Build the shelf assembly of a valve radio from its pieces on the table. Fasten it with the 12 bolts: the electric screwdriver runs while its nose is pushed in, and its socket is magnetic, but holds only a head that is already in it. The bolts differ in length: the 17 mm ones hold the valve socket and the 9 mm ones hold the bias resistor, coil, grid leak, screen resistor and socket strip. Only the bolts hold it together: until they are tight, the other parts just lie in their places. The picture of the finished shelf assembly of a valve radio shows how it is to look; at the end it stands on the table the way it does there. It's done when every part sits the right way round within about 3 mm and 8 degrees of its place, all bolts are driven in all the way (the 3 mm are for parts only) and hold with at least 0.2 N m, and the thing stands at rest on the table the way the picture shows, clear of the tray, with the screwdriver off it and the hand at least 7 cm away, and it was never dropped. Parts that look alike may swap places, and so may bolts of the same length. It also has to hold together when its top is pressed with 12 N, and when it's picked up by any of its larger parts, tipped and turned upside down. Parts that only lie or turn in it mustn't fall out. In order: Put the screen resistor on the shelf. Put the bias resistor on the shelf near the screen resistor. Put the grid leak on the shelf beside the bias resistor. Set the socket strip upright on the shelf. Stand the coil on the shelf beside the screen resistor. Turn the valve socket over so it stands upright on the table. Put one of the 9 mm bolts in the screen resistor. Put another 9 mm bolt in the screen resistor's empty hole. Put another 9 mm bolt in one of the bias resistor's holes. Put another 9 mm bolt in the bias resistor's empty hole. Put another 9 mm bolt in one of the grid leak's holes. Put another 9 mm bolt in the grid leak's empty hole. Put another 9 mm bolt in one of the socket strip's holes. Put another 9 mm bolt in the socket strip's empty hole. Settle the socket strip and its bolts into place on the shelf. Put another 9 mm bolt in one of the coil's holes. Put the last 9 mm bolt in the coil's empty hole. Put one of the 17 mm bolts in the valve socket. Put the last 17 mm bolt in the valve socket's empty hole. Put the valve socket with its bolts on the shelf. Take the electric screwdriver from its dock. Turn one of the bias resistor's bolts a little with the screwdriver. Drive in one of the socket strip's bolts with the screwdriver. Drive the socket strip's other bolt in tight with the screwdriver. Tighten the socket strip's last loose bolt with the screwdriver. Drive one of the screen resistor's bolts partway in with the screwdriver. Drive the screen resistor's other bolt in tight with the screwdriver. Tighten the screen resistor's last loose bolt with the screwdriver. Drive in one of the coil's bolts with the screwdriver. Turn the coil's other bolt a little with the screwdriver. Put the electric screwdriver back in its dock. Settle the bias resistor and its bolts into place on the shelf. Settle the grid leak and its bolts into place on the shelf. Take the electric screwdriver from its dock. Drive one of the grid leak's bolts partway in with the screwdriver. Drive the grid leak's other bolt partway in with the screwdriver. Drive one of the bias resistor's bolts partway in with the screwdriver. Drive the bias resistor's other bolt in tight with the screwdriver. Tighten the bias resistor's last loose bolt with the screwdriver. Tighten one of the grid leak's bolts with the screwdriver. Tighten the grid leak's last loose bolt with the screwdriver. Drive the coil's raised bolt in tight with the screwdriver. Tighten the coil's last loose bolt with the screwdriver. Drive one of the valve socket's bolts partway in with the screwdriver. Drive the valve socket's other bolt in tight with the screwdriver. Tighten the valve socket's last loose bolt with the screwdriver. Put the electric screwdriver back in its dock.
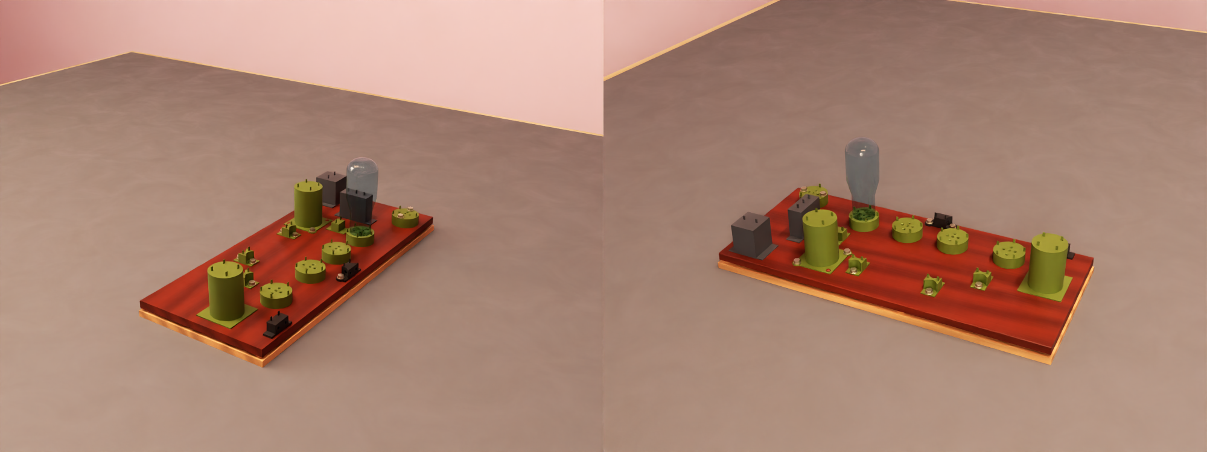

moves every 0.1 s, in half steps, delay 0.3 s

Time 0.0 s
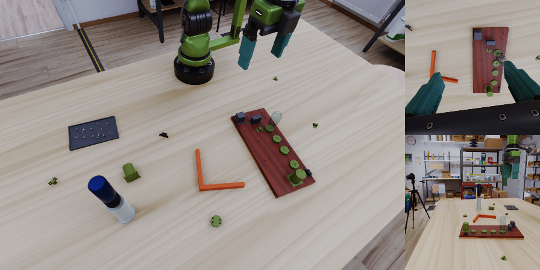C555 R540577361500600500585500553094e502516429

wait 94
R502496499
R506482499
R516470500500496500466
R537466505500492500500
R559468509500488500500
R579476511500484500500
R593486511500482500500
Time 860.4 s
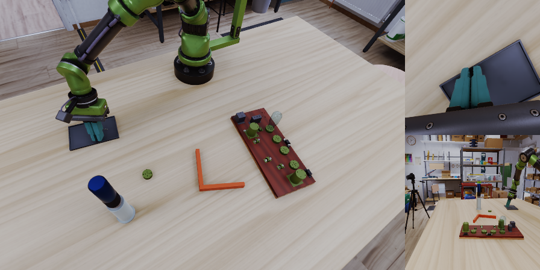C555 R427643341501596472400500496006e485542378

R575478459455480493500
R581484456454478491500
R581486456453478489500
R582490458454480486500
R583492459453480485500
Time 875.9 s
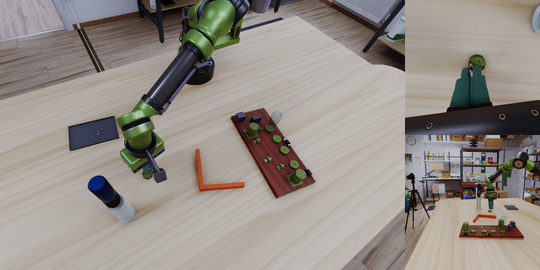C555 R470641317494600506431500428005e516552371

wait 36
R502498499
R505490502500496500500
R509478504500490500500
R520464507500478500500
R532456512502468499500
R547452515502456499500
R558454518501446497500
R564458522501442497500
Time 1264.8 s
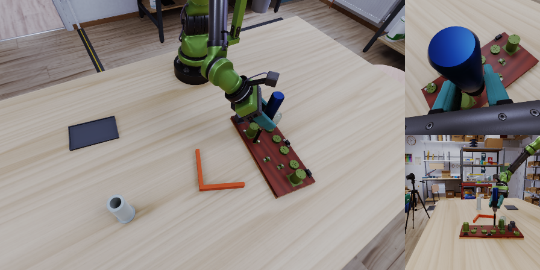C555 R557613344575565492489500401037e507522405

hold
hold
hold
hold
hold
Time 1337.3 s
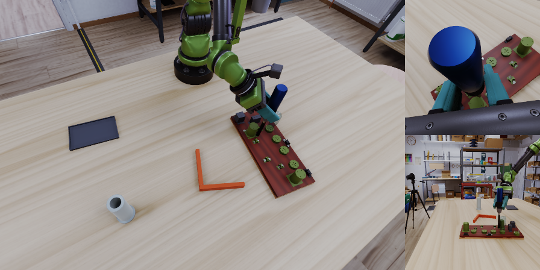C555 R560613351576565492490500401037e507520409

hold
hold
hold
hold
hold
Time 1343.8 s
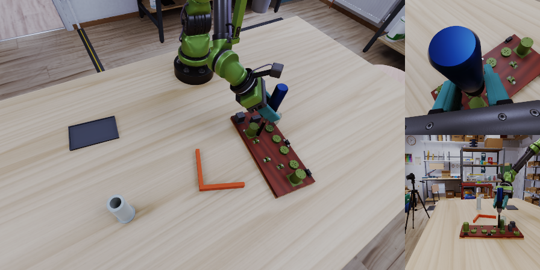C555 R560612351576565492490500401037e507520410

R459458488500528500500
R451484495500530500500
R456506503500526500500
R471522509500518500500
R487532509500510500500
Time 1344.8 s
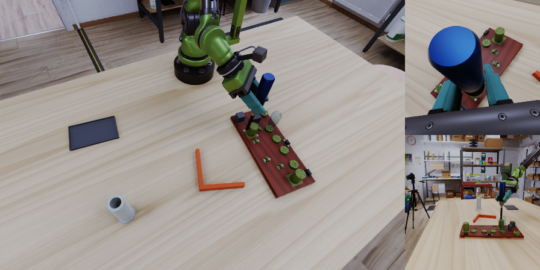C555 R549606351571565472463500407037e501516424

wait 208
R498500501
R494504506
R489510508
R489514508
R491514505
R495514503
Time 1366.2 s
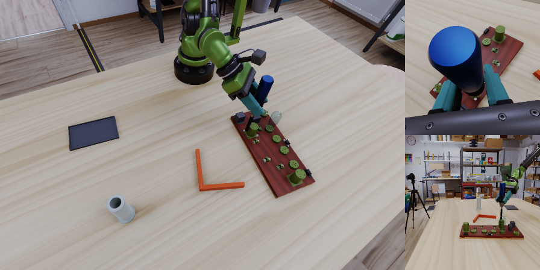C555 R549608351571565472464500407037e502516423

R496514502
R498512501
R500508500
R501504502
R502502504
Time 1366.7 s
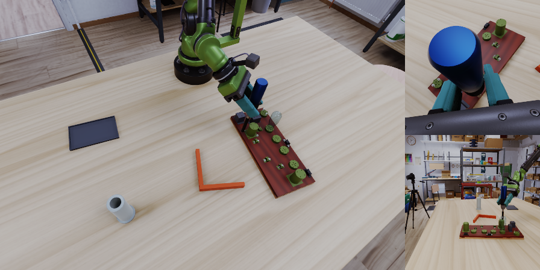C555 R547612352571565472464500407037e502517421

hold
R503500501
R503500501
R501498502
R501498502
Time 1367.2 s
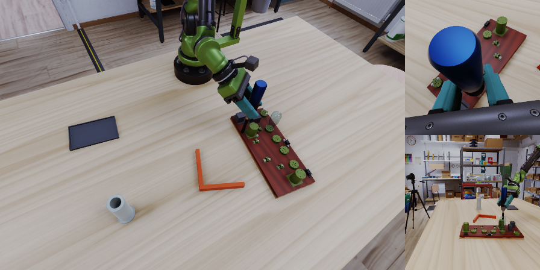C555 R547613353571565472464500407037e503517420

R501498502
hold
hold
hold
hold
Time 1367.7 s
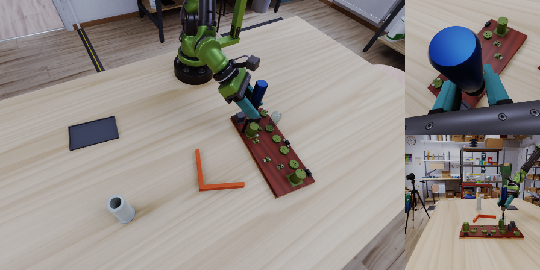C555 R548613353571565472464500407037e503517420

hold
hold
hold
hold
hold
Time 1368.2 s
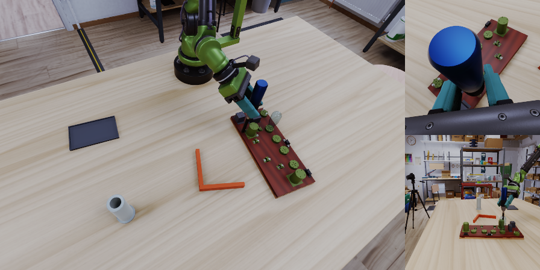C555 R548613353571565472464500407037e503517420

hold
R500496500
R500494500
R499490498
R500488500
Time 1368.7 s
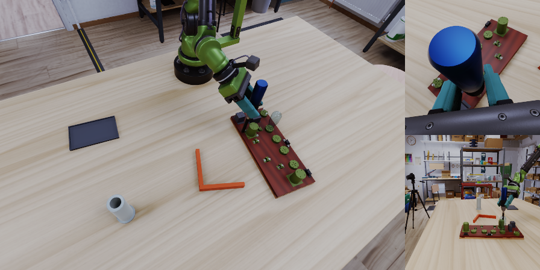C555 R548613353571565472464500407037e503517420

R504488498
R511490492
R513494491
R509496495
hold
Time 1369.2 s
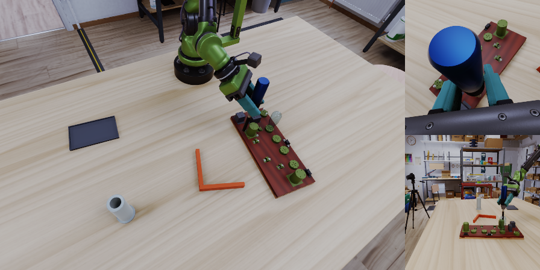C555 R548611353571565472464500407037e502517422

R500498500
hold
hold
hold
hold
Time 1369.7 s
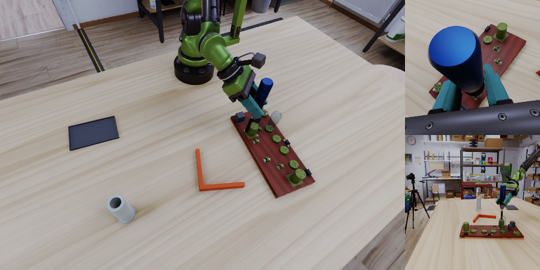C555 R550610352571565472464500407037e502517421

hold
hold
hold
hold
hold
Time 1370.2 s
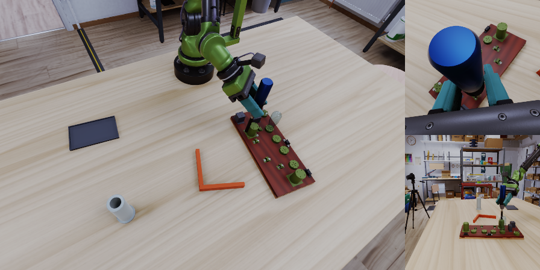C555 R550610352571565472464500407037e502517421

hold
hold
hold
hold
hold
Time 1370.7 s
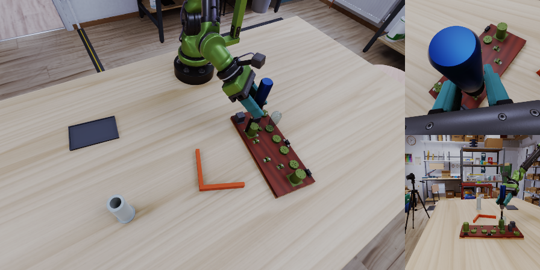C555 R550610352571565472464500407037e502517421

hold
hold
hold
hold
hold
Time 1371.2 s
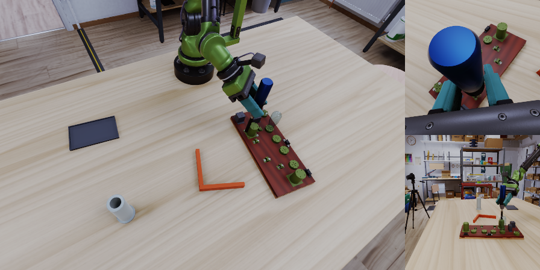C555 R550610352571565472464500407037e502517421

hold
hold
hold
hold
hold
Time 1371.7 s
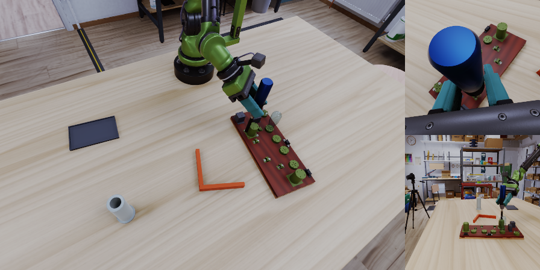C555 R550610352571565472464500407037e502517421

hold
hold
hold
hold
hold
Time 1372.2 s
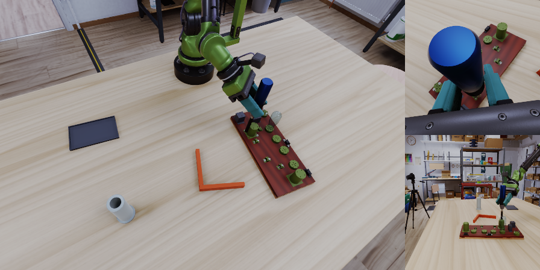C555 R550610352571565472464500407037e502517421

hold
hold
hold
hold
hold
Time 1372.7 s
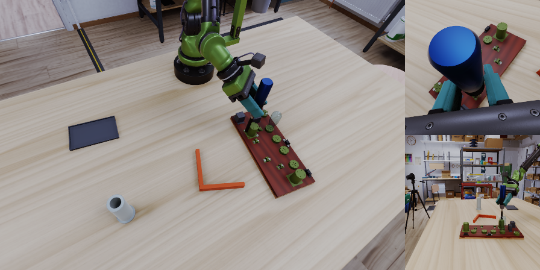C555 R550610352571565472464500407037e502517421

hold
hold
hold
hold
hold
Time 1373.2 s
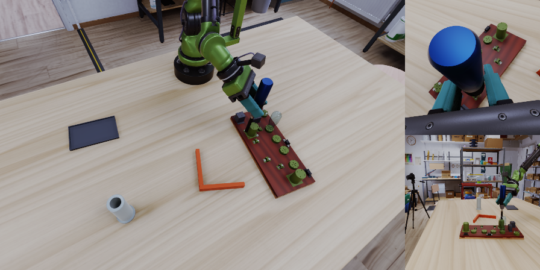C555 R550610352571565472464500407037e502517421

hold
hold
hold
hold
hold
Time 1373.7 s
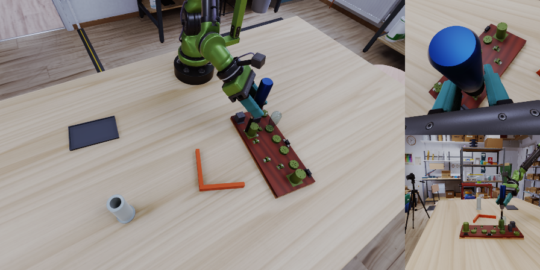C555 R550610352571565472464500407037e502517421

hold
hold
hold
hold
hold
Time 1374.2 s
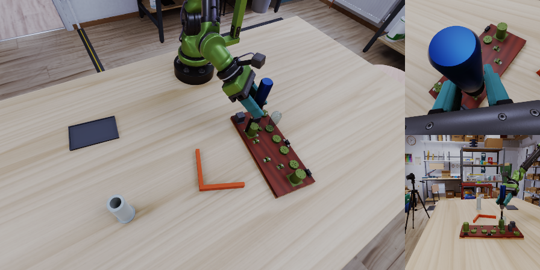C555 R550610352571565472464500407037e502517421

hold
hold
hold
hold
hold
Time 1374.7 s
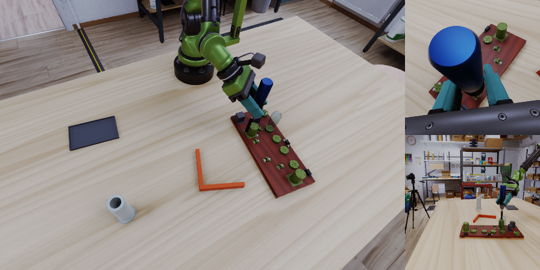C555 R550610352571565472464500407037e502517421

hold
hold
hold
hold
hold
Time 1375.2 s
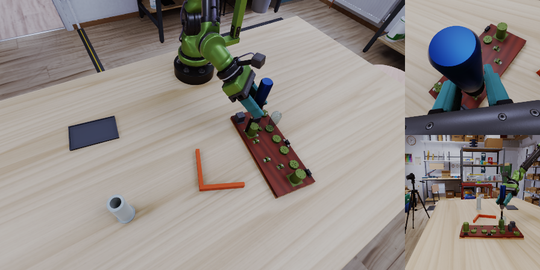C555 R550610352571565472464500407037e502517421

hold
hold
hold
hold
hold
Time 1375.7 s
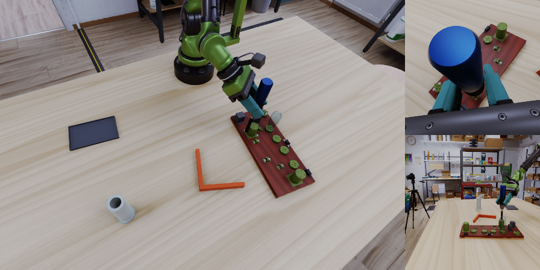C555 R550610352571565472464500407037e502517421

hold
hold
hold
hold
hold
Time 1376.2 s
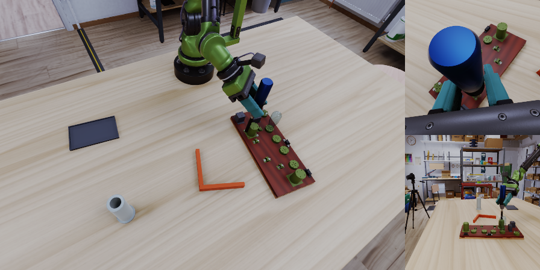C555 R550610352571565472464500407037e502517421

hold
hold
R500498500
R501494497
R503490496
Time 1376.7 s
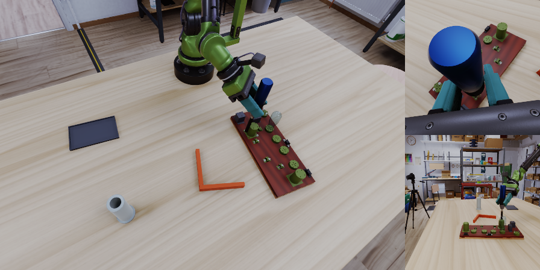C555 R550610352571565472464500407037e502517421

R502488495
R502486495
R502488495
R501492497
hold
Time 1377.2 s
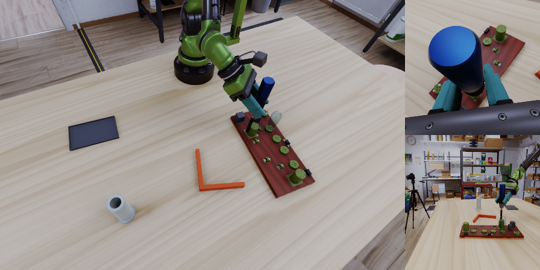C555 R550609351571565472464500407037e502517422

hold
R500498500
hold
hold
hold
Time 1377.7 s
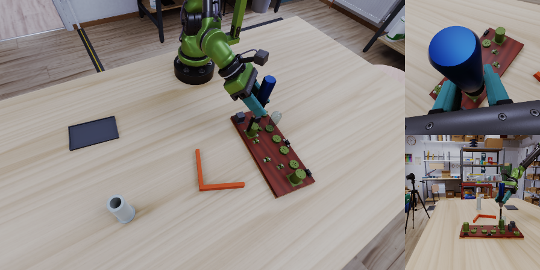C555 R550607350571565472464500407037e502516422

hold
hold
hold
hold
hold
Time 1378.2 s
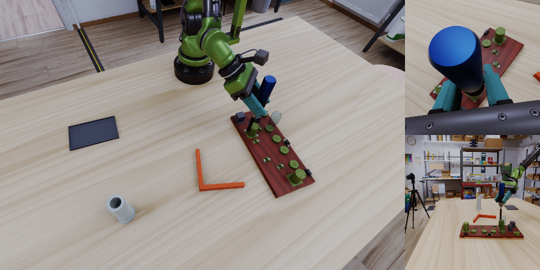C555 R550607350571565472464500407037e502516422

hold
hold
hold
hold
hold
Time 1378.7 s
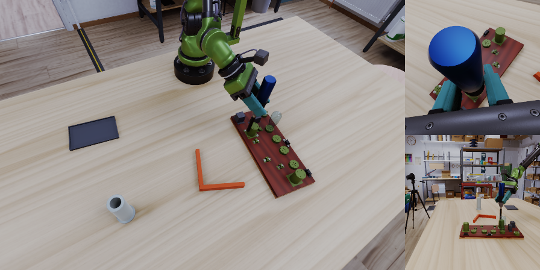C555 R550607350571565472464500407037e502516422

hold
hold
hold
hold
hold
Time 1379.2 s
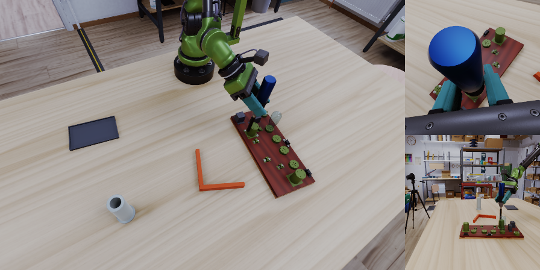C555 R550607350571565472464500407037e502516422

hold
hold
hold
hold
hold
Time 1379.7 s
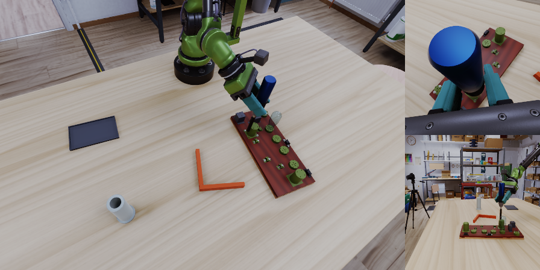C555 R550607350571565472464500407037e502516422

hold
hold
hold
hold
hold
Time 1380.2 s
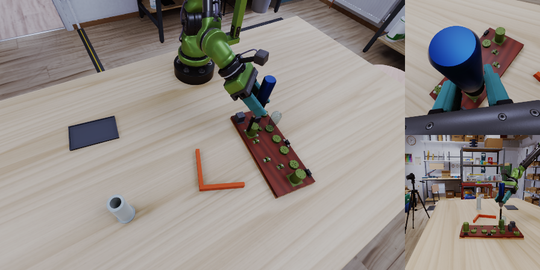C555 R550607350571565472464500407037e502516422

hold
hold
hold
hold
hold
hold
